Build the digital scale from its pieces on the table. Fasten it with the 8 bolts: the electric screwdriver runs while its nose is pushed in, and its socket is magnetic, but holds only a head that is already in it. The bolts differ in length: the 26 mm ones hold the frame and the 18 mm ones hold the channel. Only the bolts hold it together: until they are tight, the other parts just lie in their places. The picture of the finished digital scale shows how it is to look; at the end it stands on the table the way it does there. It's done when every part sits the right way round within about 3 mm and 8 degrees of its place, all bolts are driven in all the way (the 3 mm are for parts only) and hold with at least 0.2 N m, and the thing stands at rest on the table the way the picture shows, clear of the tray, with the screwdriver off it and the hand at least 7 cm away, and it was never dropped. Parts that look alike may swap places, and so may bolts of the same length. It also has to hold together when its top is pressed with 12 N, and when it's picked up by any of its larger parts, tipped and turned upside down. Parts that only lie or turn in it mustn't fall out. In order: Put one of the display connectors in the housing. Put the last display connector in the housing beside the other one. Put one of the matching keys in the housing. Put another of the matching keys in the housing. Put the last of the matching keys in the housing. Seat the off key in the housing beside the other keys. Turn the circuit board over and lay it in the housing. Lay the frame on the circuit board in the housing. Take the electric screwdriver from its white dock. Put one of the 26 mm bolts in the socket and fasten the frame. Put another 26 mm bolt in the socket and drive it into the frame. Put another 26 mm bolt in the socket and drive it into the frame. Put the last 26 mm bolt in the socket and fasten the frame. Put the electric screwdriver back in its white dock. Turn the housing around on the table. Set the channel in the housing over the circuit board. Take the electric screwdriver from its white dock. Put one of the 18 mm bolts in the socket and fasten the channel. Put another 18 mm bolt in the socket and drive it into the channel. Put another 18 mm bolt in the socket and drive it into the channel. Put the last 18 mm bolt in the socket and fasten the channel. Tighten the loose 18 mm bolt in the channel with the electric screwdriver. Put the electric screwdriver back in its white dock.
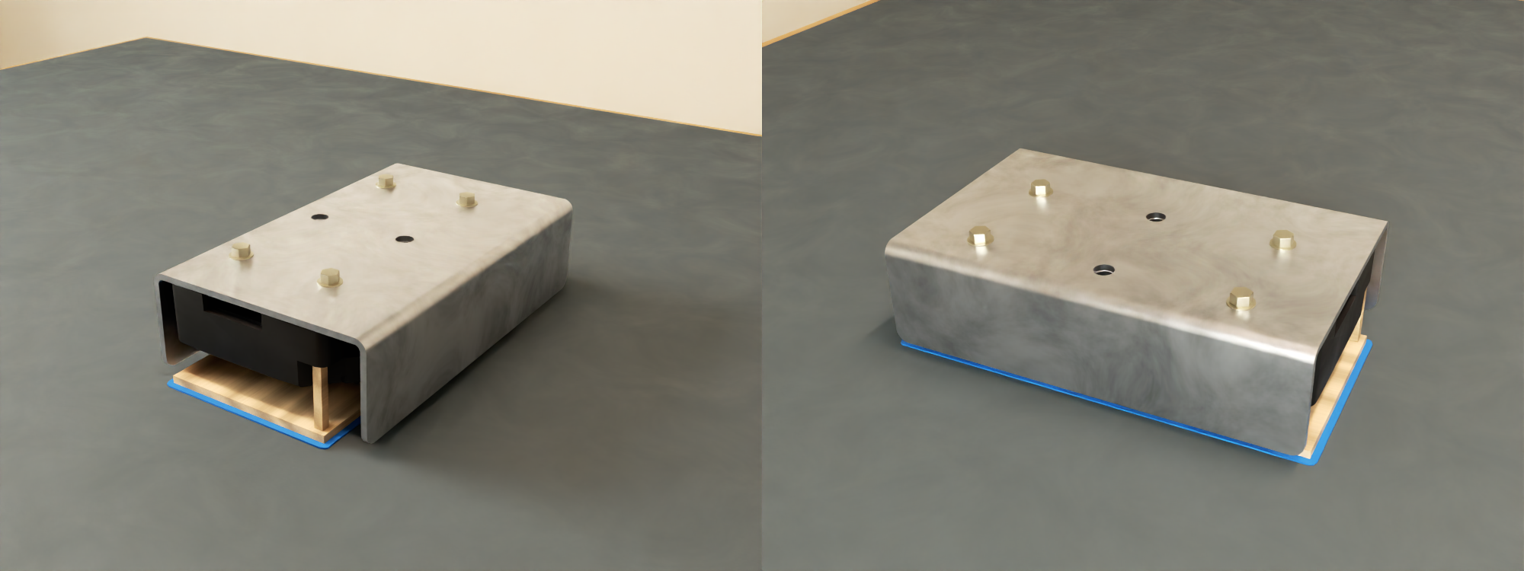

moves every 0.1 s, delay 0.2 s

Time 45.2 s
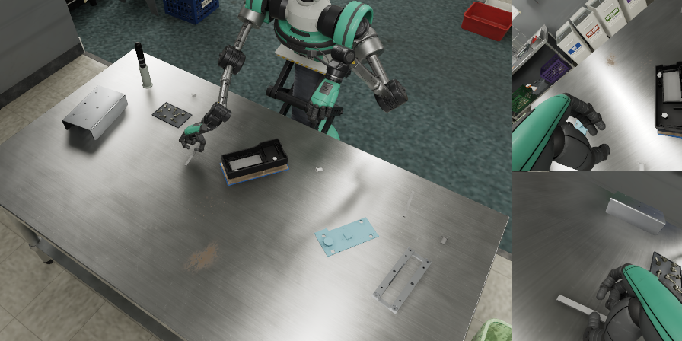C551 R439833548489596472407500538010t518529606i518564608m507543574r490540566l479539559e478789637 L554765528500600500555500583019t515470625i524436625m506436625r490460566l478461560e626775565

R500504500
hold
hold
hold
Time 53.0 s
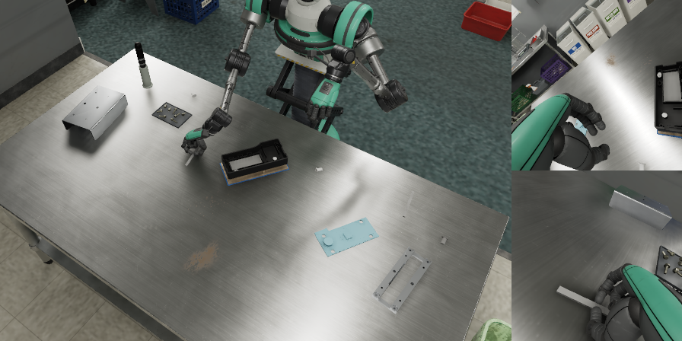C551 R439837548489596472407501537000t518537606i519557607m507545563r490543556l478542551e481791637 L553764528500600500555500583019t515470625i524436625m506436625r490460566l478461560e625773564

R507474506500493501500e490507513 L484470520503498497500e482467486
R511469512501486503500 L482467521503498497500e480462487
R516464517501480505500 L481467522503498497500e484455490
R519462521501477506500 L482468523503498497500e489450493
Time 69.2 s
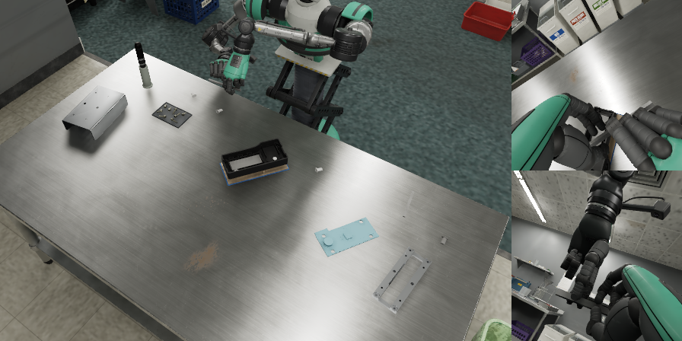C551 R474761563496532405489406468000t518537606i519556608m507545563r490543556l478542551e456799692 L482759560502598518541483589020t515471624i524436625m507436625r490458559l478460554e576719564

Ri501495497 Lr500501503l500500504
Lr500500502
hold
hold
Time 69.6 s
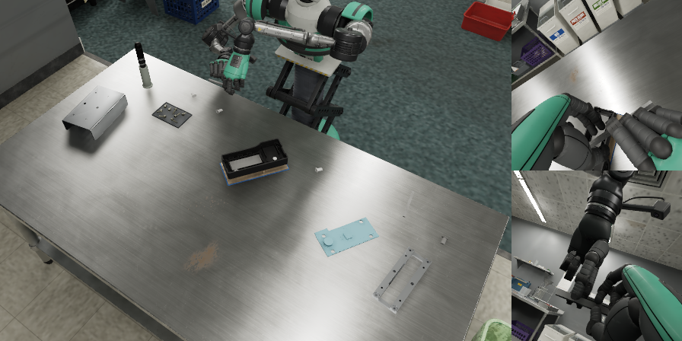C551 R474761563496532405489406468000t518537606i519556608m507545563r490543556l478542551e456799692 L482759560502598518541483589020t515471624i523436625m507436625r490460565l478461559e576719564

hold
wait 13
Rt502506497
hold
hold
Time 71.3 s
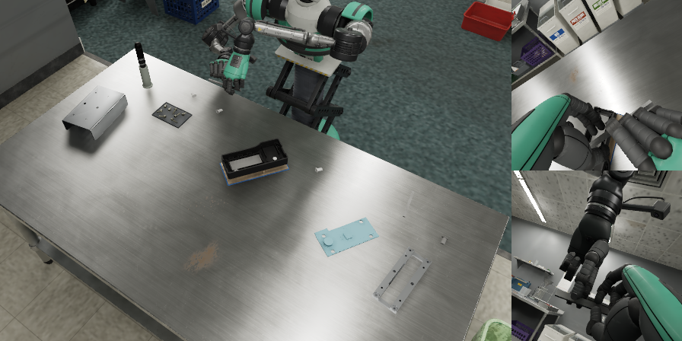C551 R474761563496532405489406468000t518537606i519556608m507545563r490543556l478542551e456799692 L482759560502598518541483589020t515471624i523436625m507436625r490459566l478461560e576719564

hold
hold
hold
hold
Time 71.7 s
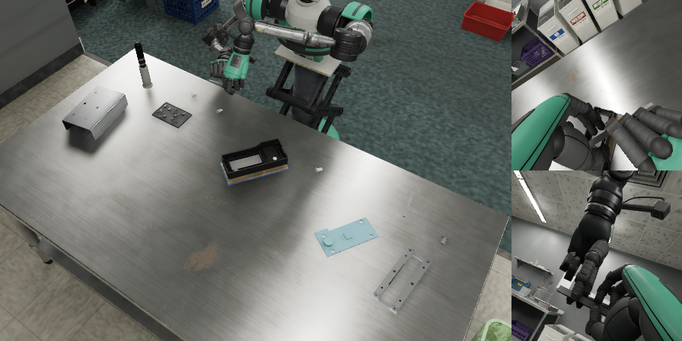C551 R474761563496532405489406468000t519537606i519556607m507545563r490543556l478542551e456799692 L482759560502598518541483589020t515471624i523436625m507436625r490459566l478461560e576719564

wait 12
Rt500506496
hold
hold
hold
hold
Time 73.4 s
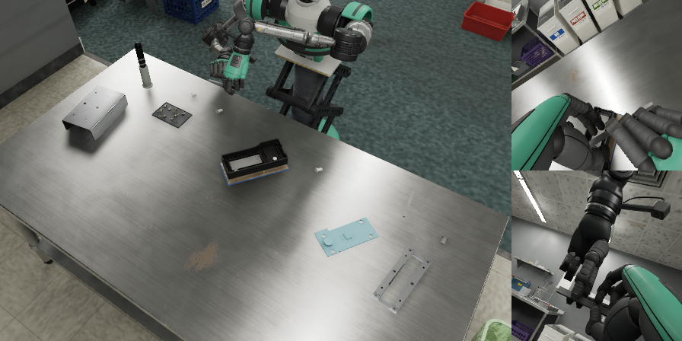C551 R474761563496532405489406468000t518537606i519556607m507545563r490543556l478542551e456799692 L482759560502598518541483589020t515471624i523436625m507436625r490459566l478461560e576719564

hold
hold
Rt501506497
hold
hold
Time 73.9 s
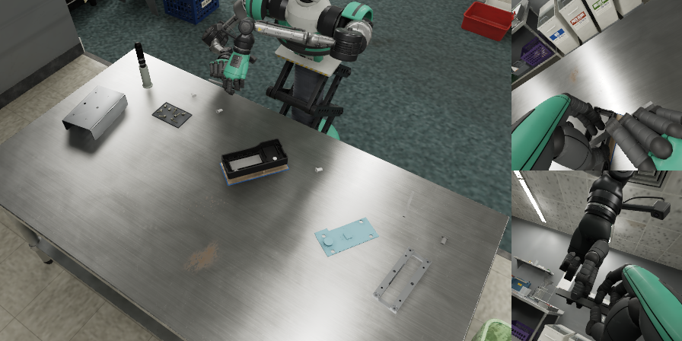C551 R474761563496532405489406468000t518537606i519556607m507545563r490543556l478542551e456799692 L482759560502598518541483589020t515471624i523436625m507436625r490459566l478461560e576719564

Lt500496500i500504500m500505500
L501499500t500495500
Li500504500m500505500
L501499500t500496500i500505500m500505500
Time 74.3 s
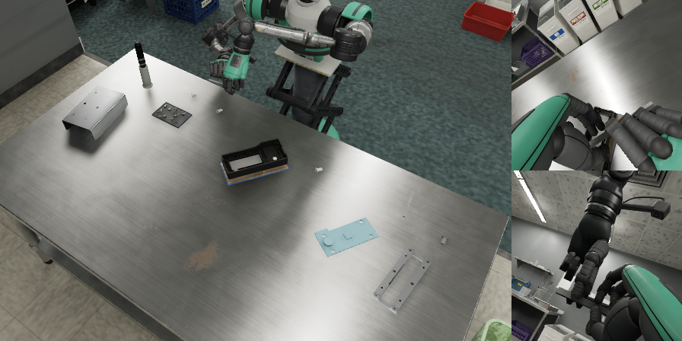C551 R474761563496532405489406468000t518537606i519556607m507545563r490543556l478542551e456799692 L482759560502598518541483589014t515468624i523439625m507439625r490459566l478461560e576719564

Lt500496500m500505500
Lt500496500i500505500m500506500
Lt500496500i500505500m500506500
Li500505500m500502500
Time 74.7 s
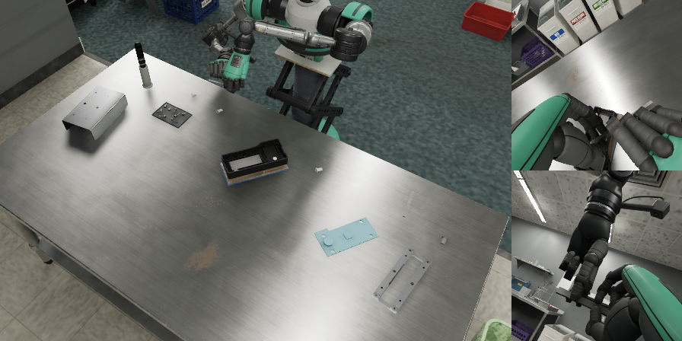C551 R474761563496532405489406468000t518537606i519556607m507545563r490543556l478542551e456799692 L482759560502598518541483589004t515463624i523444625m507445626r490459566l478461560e577719564

Lt500498499i500501499m499502498
Lt500493498i499502499m499504498r500500499l501500499
Lt501490496i499503498m499505497r500500497l501500497
Lm500505498
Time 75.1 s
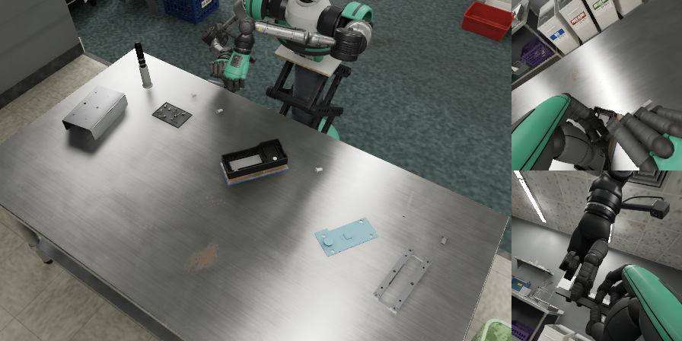C551 R474761563496532405489406468000t518537606i519556607m507545563r490543556l478542551e456799692 L482759560502598518541483589002t515463625i524445625m506447626r490459566l479461559e577719564

Li499505498r500500497l501500497
Lt500491498r500500497
Ll500500498
Li499504499r500500497l500500498
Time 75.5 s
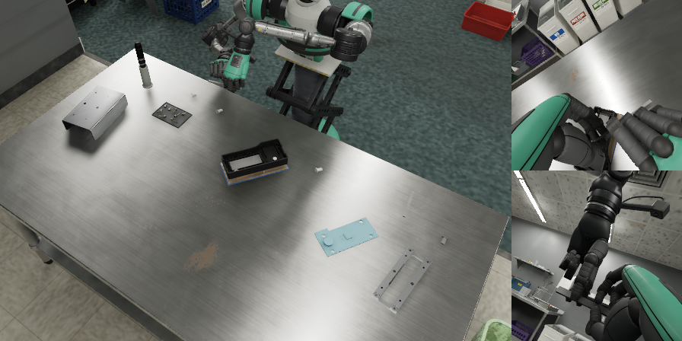C551 R474761563496532405489406468000t518537606i519556607m507545563r490543556l478542551e456799692 L482759560502598518541483589001t515462624i524446625m507447626r490460562l479461556e577719564

Ll500500498
Lr500499497l500499498
Ll500499498
Lr500499498
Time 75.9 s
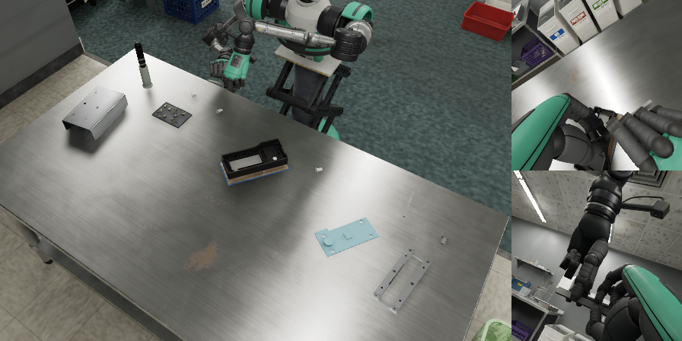C551 R474761563496532405489406468000t518537606i519556607m507545563r490543556l478542551e456799692 L482759560502598518541483589001t515462625i523446626m507447626r490459559l479460553e577719564

Ll500499499
Lr499499498l500499499
hold
Lr500499499
hold
Lr500499500
hold
hold
hold
hold
hold
hold
hold
hold
hold
hold
hold
hold
hold
hold
hold
hold
hold
hold
Lt500491497
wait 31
Rt500502499i500498499
R501500501t500499500i500501500
hold
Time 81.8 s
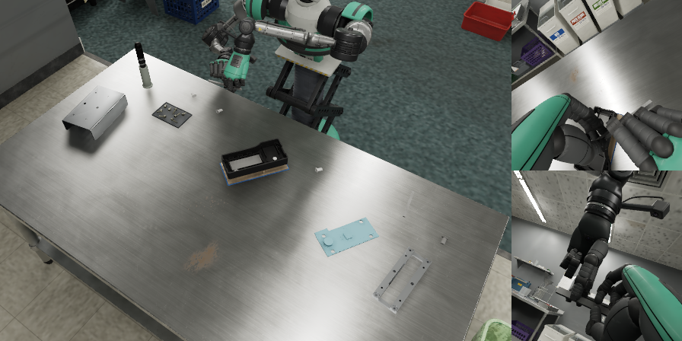C551 R474761563496532405489406468000t518537606i519556607m507545563r490543556l478542551e456799692 L482759560502598518541483589001t515462625i523445626m507447626r490457556l478459551e577719564

Rt500498500i500502500
Rt500495500i499505500m500499502r500499502l500499501
Rt500493501i499508500m500499506r500498504l500499504
Rt499494501m500498507r500497505l501498506
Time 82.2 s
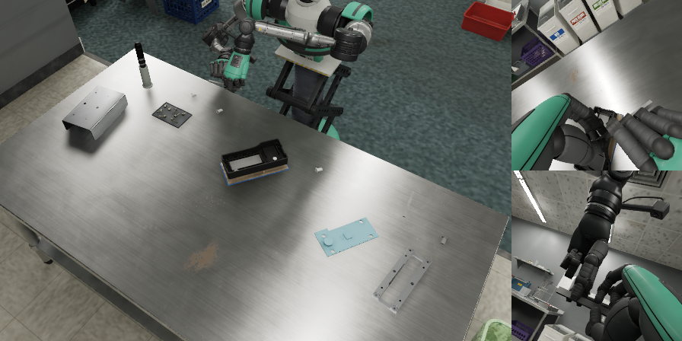C551 R474761563496532405489406468001t518535606i519558607m507545563r490543556l478542551e456799692 L482759560502598518541483589001t515462625i523446626m507447626r490457556l478459551e577719564

Rt499497500i499504500m500499507r500499506l500500504
Rm500500506l500500503
Rr500501503l500500502
R500499502r500500502
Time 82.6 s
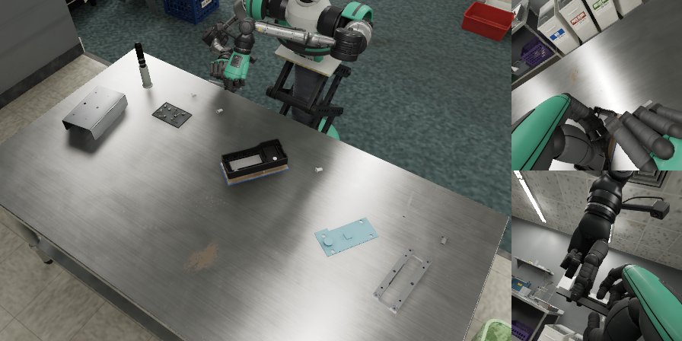C551 R474761563496532405489406468010t517529607i518565607m507543571r490540562l478540556e456799692 L482759560502598518541483589001t515462625i523446626m507447626r490457556l478459551e577719564

R500498505r500500502l500500501 Lt501491497
R500495514l501500501
R501493523r500500501
R503505521505502497500
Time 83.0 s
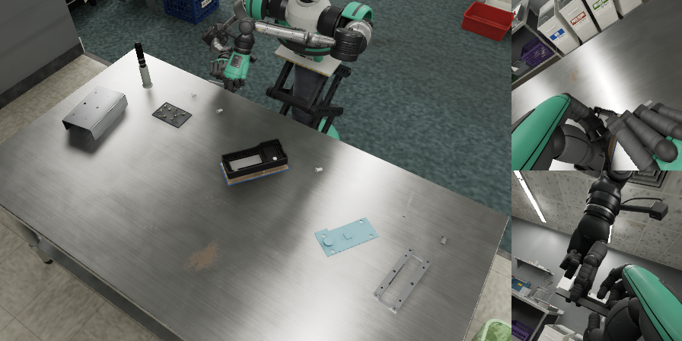C551 R474760565496532405489406468011t517529606i518566607m507543574r490541565l478540558e455798695 L482759560502598518541483589001t515462625i523446626m507447626r490457556l478459551e577719564

R504522513512504494500l500499501 L500500500
R505536504518506491500e490484504 L503506496499495500500
R505545498522507490500 L507515492498489499500
R505540496520506492500 L510524487498482499500
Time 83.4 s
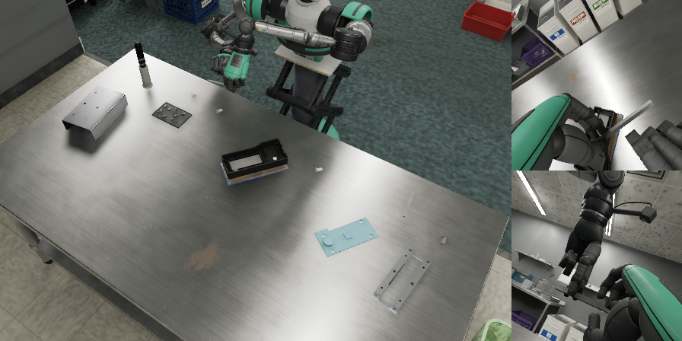C551 R475766572494543410482411458011t517529606i518566607m507543574r490541566l479539559e452793701 L482759560501598518541483590001t515462625i523446626m507447626r490457556l478459551e577719564

R504531496515504494500 L511532484497477498500
R503524496511503495500 L511537482497475498500t500491497
R502523496510503495500 L512541480498475498500
R502523497511503496500 L514542479499478498500e495515497
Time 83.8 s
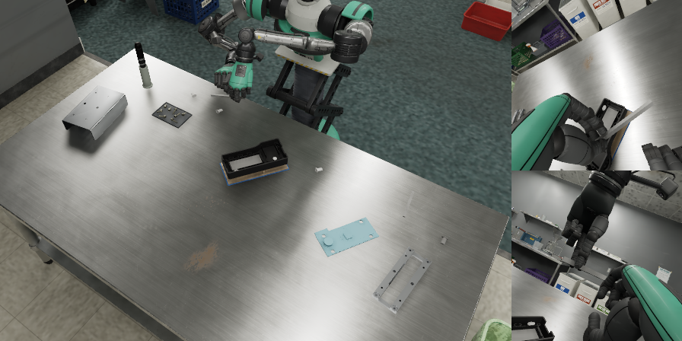C551 R477783571494566425469427439011t517529606i518566607m507543574r490541566l479539560e452794696 L487771554499599514513486598001t515462624i523446626m507447626r490457556l478459551e576722563

R503523498511503496500e501503489 L514542479500481498500
R503521498510503496500 L515543479502485498500e498518495
R502523497510503495500 L515549478504488497500
R501514496508503496500 L512539477504491499500
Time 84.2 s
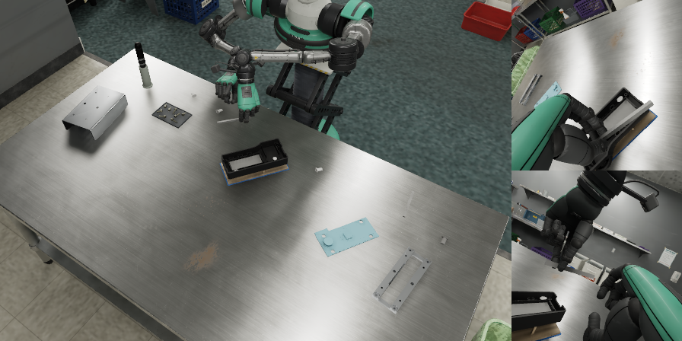C551 R478794571495577437461440430011t517529606i518566607m507543574r490541566l479539560e453796692 L493790545497599513481486597001t515462624i523446626m507447626r490457556l478459551e574731560

R502514499507502497500 L514541482504494499500
R502510500505501498500 L510534489502497500500e502515497
R501507499503501499500 L505525495501498500500
R500504499502501499500 L501514498
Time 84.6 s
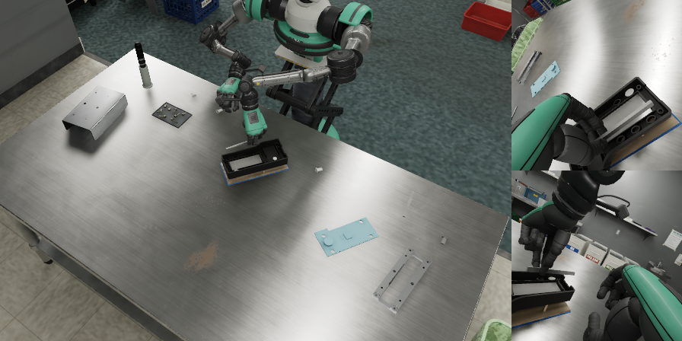C551 R479802570498584446456451425011t517529606i518566607m507543574r490541566l479539560e454797688 L498809536498598519469481593001t515462624i523446626m507447626r490457556l478459551e575739558

hold
hold
hold
hold
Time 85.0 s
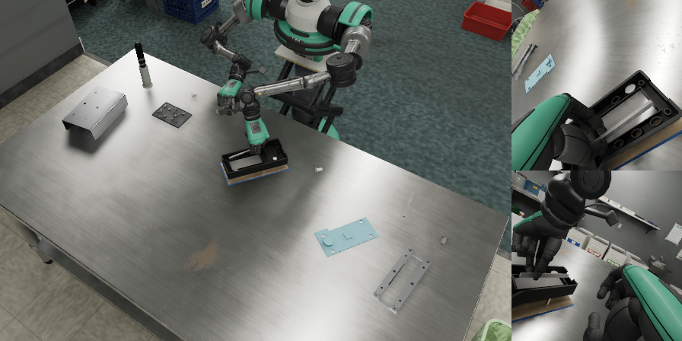C551 R479803569498586449454454424011t517529606i518566607m507543574r490541566l479539560e454798687 L499814536497598520468480593001t515462624i523446626m507447626r490457556l478459551e575741558

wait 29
Lm499504498
hold
hold
hold
hold
hold
hold
hold
hold
hold
hold
hold
hold
hold
hold
L500503501499502501500
L500508501497505503500
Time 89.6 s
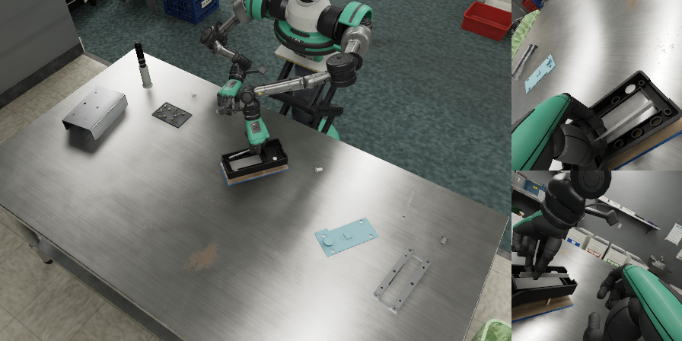C551 R479803569498586449454454424011t517529606i518566607m507543574r490541566l479539560e454798687 L499814536497598520468480593001t515462624i523446626m506447626r490457556l478459551e575741558

L500512501496506503500
L499512501498504502500
L499509500499502500500
hold
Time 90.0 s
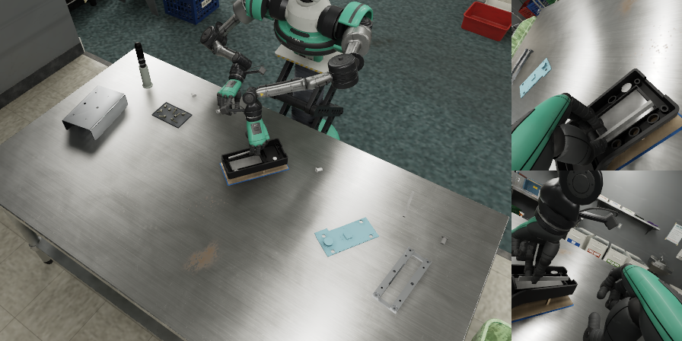C551 R479803569498586449454454424011t517529606i518566607m507543574r490541566l479539560e454798687 L499818536495599516475483595001t515462624i523446626m506447626r490457556l478459551e577742558

L500501500500500499500
L500500500501499499500
L500500500501498499500
L500500500500498499500
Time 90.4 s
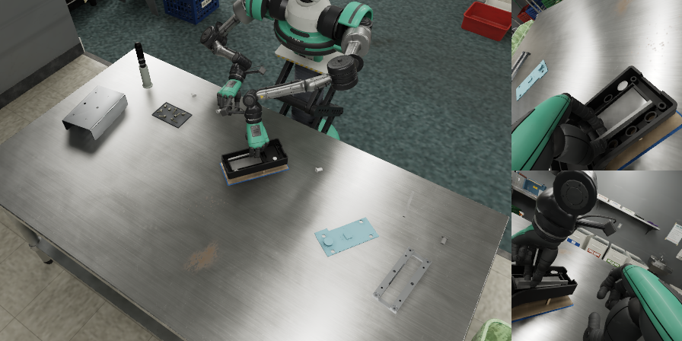C551 R479803570498586449454454424011t517529606i518566607m507543574r490541566l479539560e454798687 L498820536497599516475484595001t515462624i523446626m506447626r490457556l478459551e576743558

L500500500500498499500
L500500500500498499500
L500500500500498499500
L500501500500500499500
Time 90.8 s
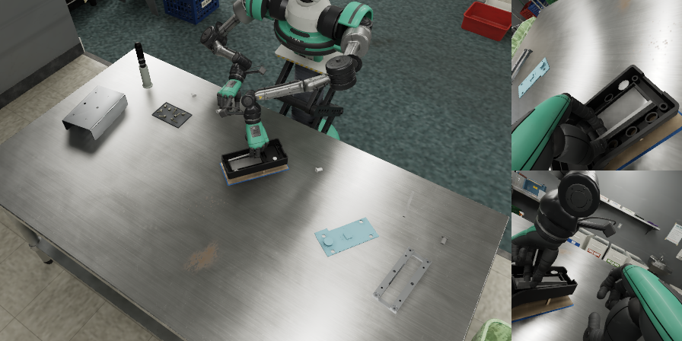C551 R479803569498586449454454424011t517529606i518566607m507543574r490541566l479539560e454798687 L498820536498599517472483595001t515462624i523446626m506447626r490457556l478459551e575743558

L499501500
L499501500500502501500
L499501500
L500501500499501502500
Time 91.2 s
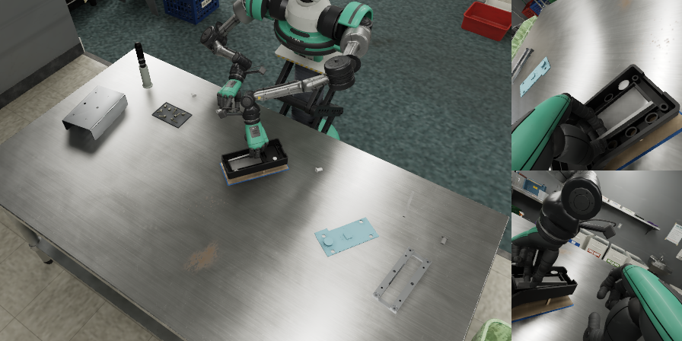C551 R479803569498586449454454424011t517529606i518566607m507543574r490541566l479539560e454798687 L498820535499599517472484594001t515462624i523446626m506447626r490457556l478459551e574744559

L500501500499500503500
L500501500
L500502501500500502500
L500501500
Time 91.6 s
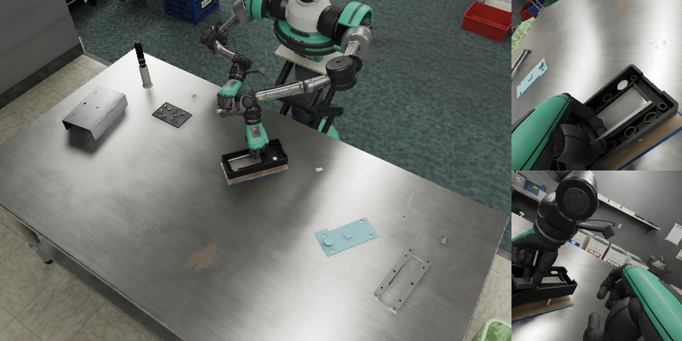C551 R479803569498586449454454424011t517529606i518566607m507543574r490541566l479539560e454798687 L498821535495599516473484595001t515462624i523446626m506447626r490457556l478459551e576744558

L500500499499501501500
L500501499
L500501499500501501500
hold
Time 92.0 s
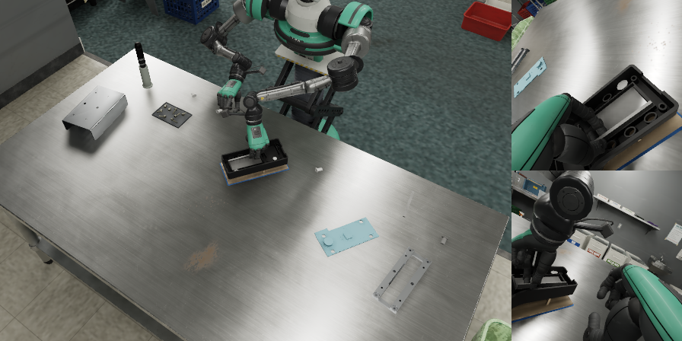C551 R479803570498586449454454424011t517529606i518566607m507543574r490541566l479539560e454798687 L498821535494599515475484595001t515462624i523446626m506447626r490457556l478459551e577744558

L500501500500501500500
Lm500504499
L500501501500499500500i499505498
hold
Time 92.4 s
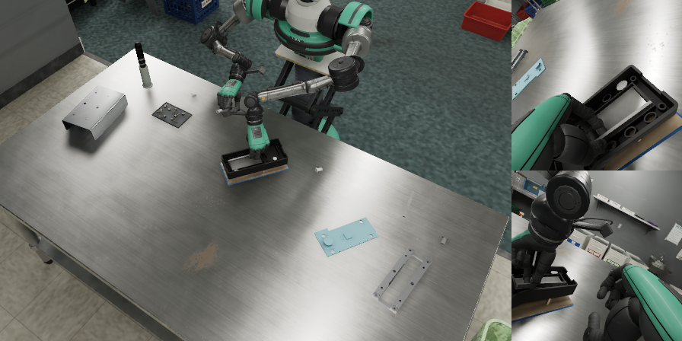C551 R479803570498586449454454424011t517529606i518566607m507543574r490541566l479539560e454798687 L498821535493599515476484596001t515462624i523446626m506447626r490457556l478459551e577744557

Lm500504498
hold
hold
hold
Lt501491497
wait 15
Lt502491497
hold
hold
hold
hold
